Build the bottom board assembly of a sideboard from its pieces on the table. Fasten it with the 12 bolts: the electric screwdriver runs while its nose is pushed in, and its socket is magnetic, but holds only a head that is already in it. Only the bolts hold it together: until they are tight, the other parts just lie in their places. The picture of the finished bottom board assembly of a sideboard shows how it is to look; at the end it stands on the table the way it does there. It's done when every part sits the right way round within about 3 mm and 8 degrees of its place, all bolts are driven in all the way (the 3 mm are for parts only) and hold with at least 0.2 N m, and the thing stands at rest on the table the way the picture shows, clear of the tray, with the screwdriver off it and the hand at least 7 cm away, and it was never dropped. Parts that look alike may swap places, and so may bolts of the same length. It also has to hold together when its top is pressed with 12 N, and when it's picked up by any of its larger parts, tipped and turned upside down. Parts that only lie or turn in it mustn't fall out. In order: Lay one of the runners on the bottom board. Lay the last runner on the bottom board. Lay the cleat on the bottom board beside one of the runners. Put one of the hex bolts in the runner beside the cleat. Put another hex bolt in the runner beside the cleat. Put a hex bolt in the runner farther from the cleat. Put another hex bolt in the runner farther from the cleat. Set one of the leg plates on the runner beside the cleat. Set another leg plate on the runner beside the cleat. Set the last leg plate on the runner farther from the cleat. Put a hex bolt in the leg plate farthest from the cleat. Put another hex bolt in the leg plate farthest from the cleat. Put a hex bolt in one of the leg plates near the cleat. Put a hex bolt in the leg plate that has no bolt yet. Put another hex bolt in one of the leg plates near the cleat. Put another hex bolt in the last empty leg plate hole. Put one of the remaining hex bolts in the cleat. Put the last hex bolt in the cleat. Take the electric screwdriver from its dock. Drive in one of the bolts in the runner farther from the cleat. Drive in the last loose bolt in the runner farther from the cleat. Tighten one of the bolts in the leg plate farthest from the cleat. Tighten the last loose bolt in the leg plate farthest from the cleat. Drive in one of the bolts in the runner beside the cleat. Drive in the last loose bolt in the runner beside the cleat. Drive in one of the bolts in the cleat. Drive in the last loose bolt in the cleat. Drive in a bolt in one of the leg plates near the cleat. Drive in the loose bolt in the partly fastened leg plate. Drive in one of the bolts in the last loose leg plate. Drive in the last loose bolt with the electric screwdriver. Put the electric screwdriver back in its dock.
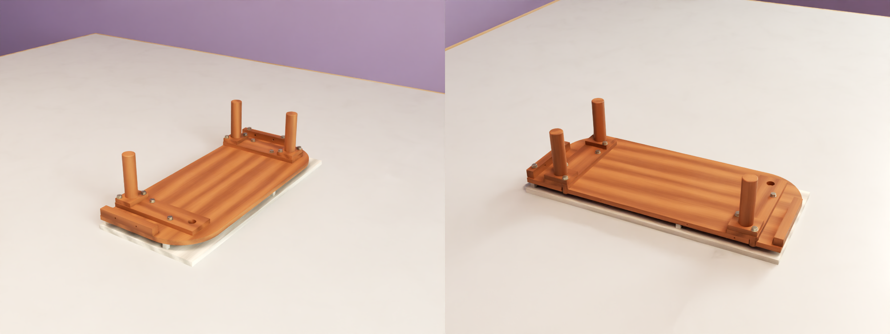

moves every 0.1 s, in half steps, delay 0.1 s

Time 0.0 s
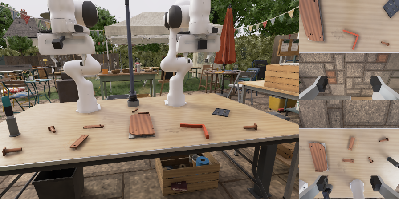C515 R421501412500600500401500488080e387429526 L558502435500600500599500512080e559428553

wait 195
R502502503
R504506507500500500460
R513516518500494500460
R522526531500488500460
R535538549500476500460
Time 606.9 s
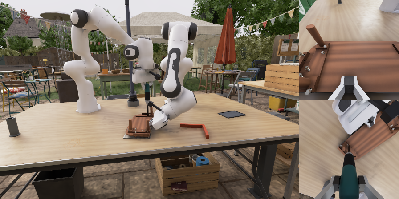C515 R498540487500600500427500432032e404431532 L497584452415552510512500599000e551456506

R499462498500498500500
R500450500500492500500
R500448500500480500500
R501446497500472500500
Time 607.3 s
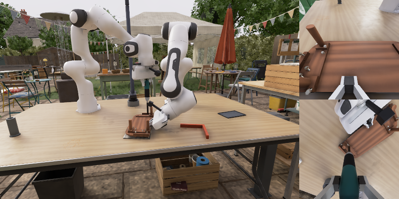C515 R497534487501600499429500430032e401430534 L497584452415552510512500599000e551456506

R501446497500468500500
R503452498500468500500
R509468495500472500500
R513482490500480500500
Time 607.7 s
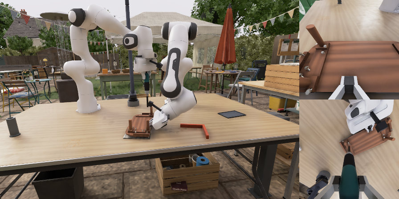C515 R498524487501600500446500416032e398429538 L497584452415552510512500599000e551456506

R513498490
R512502493500498500500
hold
hold
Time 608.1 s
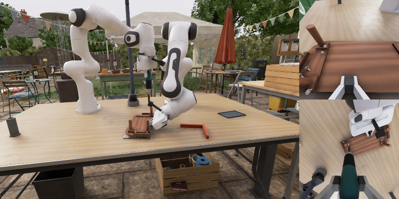C515 R500522485500600500454500411032e400429536 L497584452415552510512500599000e551456506

R502498499
hold
hold
hold
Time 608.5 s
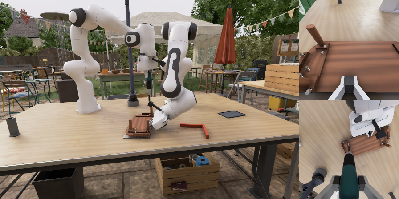C515 R501522485501600500454500411032e400430536 L497584452415552510512500599000e551456506

hold
hold
hold
hold
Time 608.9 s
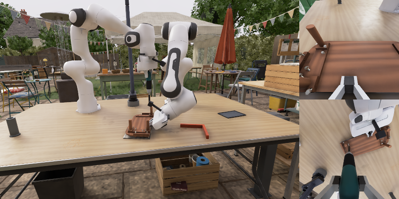C515 R501522485501600500454500411032e400430536 L497584452415552510512500599000e551456506

hold
hold
hold
hold
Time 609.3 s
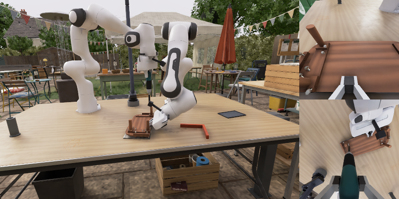C515 R501522485501600500454500411032e400430536 L497584452415552510512500599000e551456506

hold
hold
hold
hold
